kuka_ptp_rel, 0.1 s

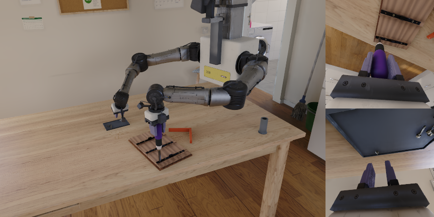R joints 83 36 -110 76 68 -93 -38, 591 -356 46, -7 -57 -82, 99 -12 0, 28. L joints 85 26 -82 67 84 -94 -48, 656 185 191, 0 0 -100, -100 -2 0, 34. Torso joints 430. Base. Camera 1193 999 763, -52 -74 -43, -81 59 -4

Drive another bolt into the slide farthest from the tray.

L: GRIP(1.4)
